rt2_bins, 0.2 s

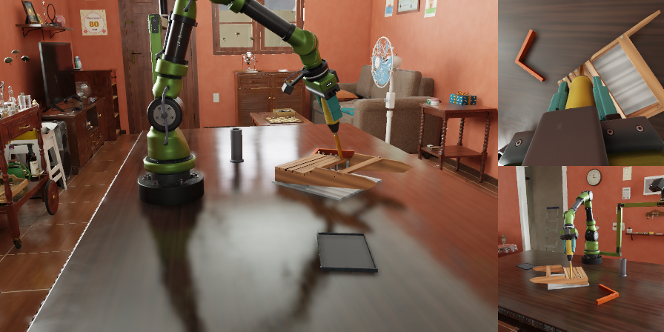R 451 71 192, 43 26 -86, 27 -95 -15, 37. Camera 73 -1130 382, 11 96 -27, 99 -12 -2

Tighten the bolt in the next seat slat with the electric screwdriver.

0 126 126 131 131 126 128 182
